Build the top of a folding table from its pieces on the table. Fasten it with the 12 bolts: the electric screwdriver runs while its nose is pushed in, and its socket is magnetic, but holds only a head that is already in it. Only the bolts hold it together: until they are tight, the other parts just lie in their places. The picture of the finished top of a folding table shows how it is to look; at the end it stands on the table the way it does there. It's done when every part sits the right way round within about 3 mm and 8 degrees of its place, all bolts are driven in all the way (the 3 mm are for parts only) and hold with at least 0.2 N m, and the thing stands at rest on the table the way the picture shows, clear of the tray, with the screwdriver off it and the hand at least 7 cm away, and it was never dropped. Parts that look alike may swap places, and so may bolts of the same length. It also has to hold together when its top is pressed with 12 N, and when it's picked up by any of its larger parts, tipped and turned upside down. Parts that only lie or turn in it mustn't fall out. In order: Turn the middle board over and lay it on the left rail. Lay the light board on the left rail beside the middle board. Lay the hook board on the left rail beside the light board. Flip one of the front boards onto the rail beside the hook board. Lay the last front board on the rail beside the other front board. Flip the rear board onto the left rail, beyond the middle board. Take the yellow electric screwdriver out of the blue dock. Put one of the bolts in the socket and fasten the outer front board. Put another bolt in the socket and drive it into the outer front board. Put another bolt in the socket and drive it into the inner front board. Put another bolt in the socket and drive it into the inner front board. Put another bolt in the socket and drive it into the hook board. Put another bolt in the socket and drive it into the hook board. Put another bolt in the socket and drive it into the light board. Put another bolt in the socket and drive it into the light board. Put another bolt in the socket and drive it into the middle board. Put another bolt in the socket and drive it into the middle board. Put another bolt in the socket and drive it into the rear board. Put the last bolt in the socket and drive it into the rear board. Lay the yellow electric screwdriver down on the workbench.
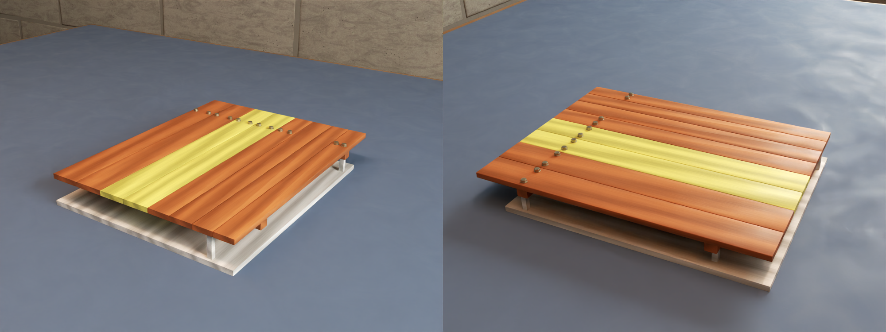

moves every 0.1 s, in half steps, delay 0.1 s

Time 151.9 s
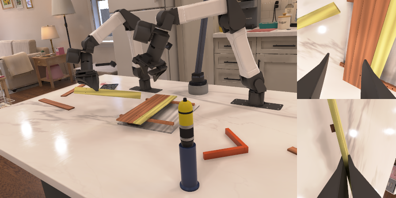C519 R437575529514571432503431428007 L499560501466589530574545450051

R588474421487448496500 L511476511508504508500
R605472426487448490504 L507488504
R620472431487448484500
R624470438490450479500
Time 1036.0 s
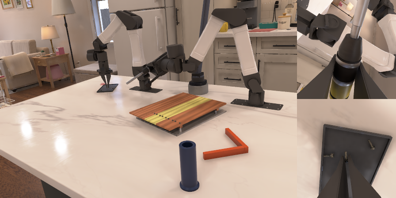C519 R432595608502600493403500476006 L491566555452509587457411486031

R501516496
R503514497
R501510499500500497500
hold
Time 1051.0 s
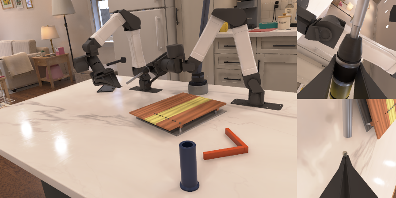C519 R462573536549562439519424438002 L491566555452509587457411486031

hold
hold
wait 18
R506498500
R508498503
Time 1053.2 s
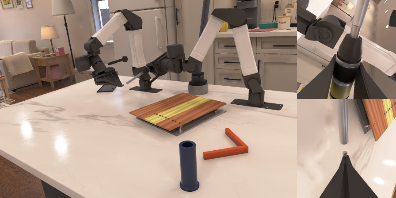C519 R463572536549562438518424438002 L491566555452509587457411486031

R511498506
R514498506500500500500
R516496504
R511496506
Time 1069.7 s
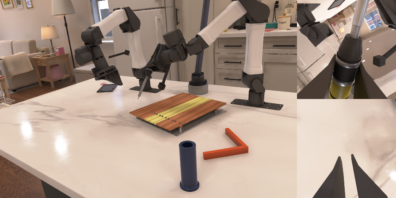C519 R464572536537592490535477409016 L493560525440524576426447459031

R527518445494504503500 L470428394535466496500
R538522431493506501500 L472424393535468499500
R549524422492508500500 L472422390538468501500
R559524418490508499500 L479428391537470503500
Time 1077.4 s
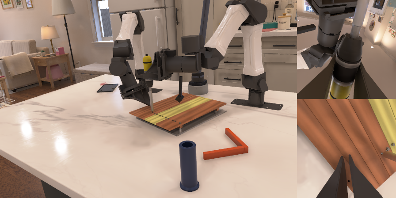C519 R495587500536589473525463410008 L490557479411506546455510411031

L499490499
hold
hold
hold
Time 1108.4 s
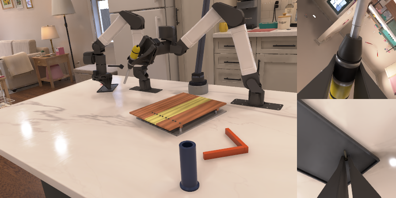C519 R435598608497599488569494428006 L474548513423503437555553436031

hold
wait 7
R500502497
R501496499
R503488500501500499500
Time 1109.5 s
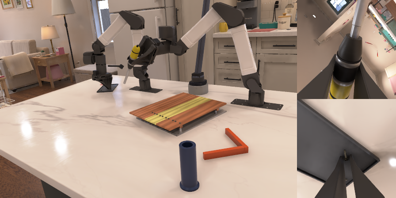C519 R436598608497599488569493428011 L474548513423503437555553436031

R504478504504500496500
R506472511508500494500
R506476514508500494500
R506484511508506494500
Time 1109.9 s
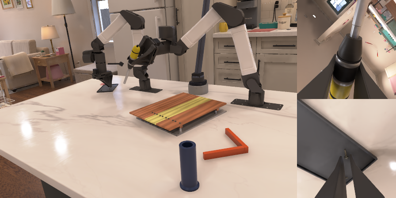C519 R437594609502600492569493428011 L474548513423503437555553436031

R504490504506522497500
R500496503503544497497
R500498500503570494508
R501498501504590493500
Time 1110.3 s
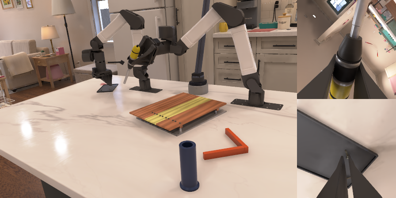C519 R438593610503600494552494415007 L474548513423503437555553436031

R499500501506600494500
R499500501503600494500
R499500501503600494500
R497500503504600496500
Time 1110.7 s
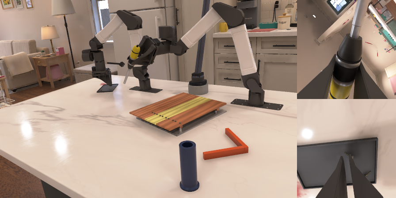C519 R438593610503600494487495401009 L474548513423503437555553436031

R497500503506600494500
R497500503504600493500
R499500501503600494500
R501500501504600496500
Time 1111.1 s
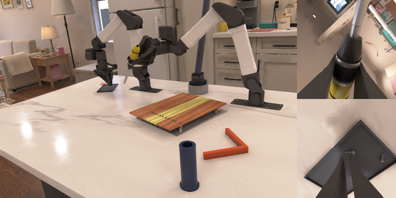C519 R437593610503600495426499432009 L474548513423503437555553436031

R504500501506602494500
R503500500504600493500
R501500501503600494500
R501500501503600494500
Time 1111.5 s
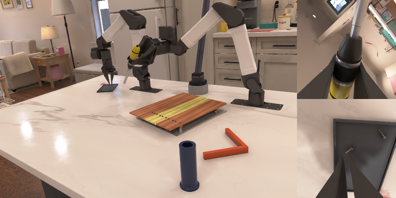C519 R437593610503600495400503496009 L474548513423503437555553436031

R503500500504600493500
R503500500504594493500
R504500501503576494500
R504502501501556496500
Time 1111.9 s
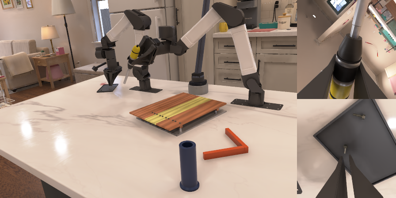C519 R437593610503600495419506558009 L474548513423503437555553436031

R504504499500530500500
R504504496499512501500
R499502493497502503500
R496502496
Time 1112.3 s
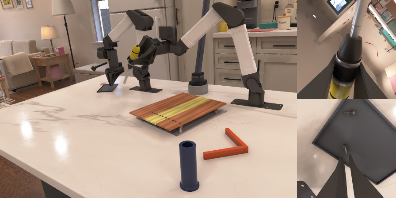C519 R437593609502600494431506572009 L474548513423503437555553436031

hold
hold
R500500497499500501500
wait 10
R499502499
R500506500500500500500
R501512499
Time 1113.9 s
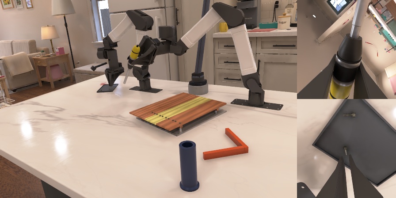C519 R437594609501600494431506572009 L474548513423503437555553436031

R504516499
R503518497499500499500
R501518499
R501514501
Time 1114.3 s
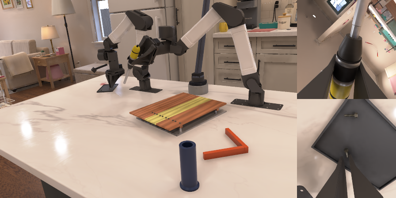C519 R437596609502600493431506572009 L474548513423503437555553436031

R500508500
R500504500
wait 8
R500504500
R500506500
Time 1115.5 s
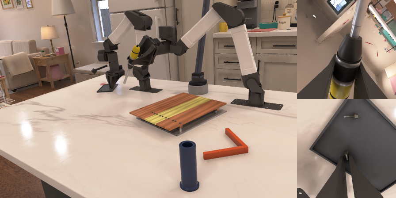C519 R437597609502600493431506572009 L474548513423503437555553436031

R500508500
hold
R501506501500500500497
hold
R503506497499500499497
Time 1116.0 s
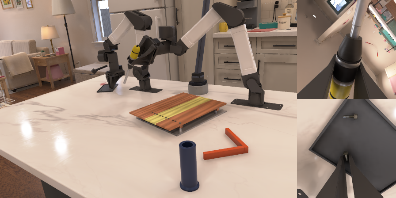C519 R437598610501600494431506572003 L474548513423503437555553436031

hold
hold
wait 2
R503506497500500497505
hold
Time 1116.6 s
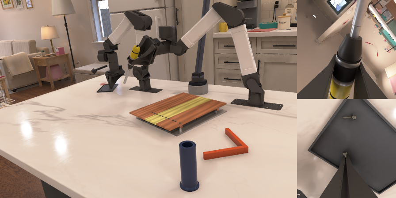C519 R437598609501600493431506572001 L474548513423503437555553436031

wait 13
R503504500
R503500500
R501492499
R501484499
R496478493499498501500
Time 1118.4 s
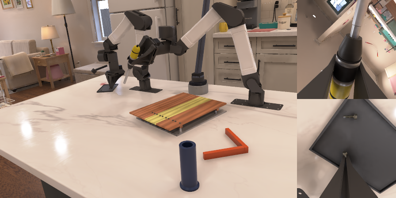C519 R437597609503600493431507572002 L474548513423503437555553436031

R493474482496492504500
R489476463492484508500
R489480443486478511500
R490486419477468511500
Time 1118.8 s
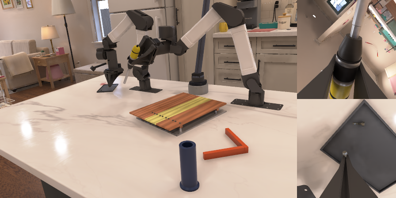C519 R435593604500599489426507567002 L474548513423503437555553436031

R497492398472460511500
R510496385469456511500
R517494381466454511500
R527488383463452511500
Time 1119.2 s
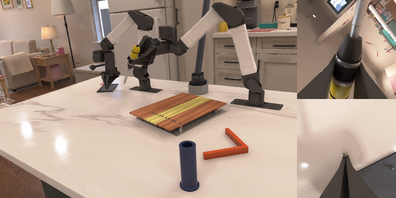C519 R435591585496595470410510543002 L474548513423503437555553436031

R534482387462452513500
R547480391462452510500
R556478395462452510500
R565474404462452507500
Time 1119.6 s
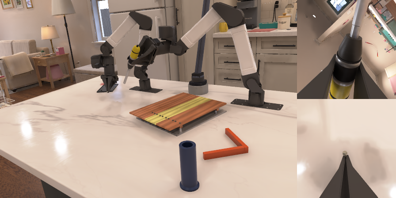C519 R441588562503584446401509508002 L474548513423503437555553436031

R572470414463454506500
R573468426466458503500
R571468438470466501500
R559468452479474501500
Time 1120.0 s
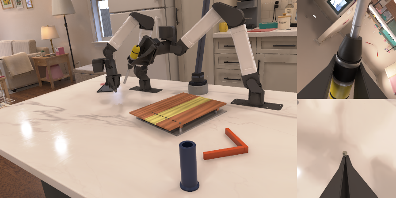C519 R455582546519570431403503477002 L474548513423503437555553436031

R548470466484482501500
R533478479490490499500
R520486489
R510492493499498499500
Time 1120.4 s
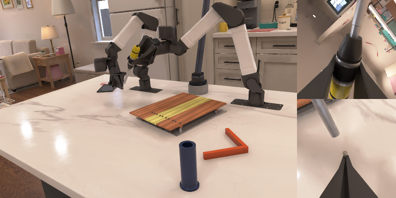C519 R463577540527563427406501466002 L474548513423503437555553436031

hold
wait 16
R501496499
R500494497500500500500
R501492496
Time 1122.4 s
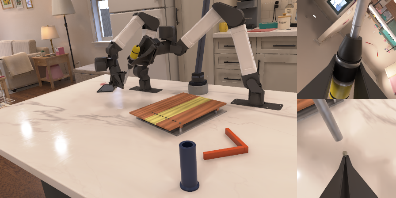C519 R464576539527563427406501465002 L474548513423503437555553436031

R501488493
R503486492
R503486492
R503486492501500501500
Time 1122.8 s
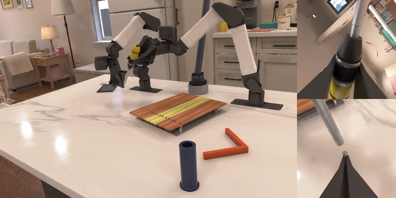C519 R465575538527563427406501465002 L474548513423503437555553436031

R501488493
hold
hold
hold
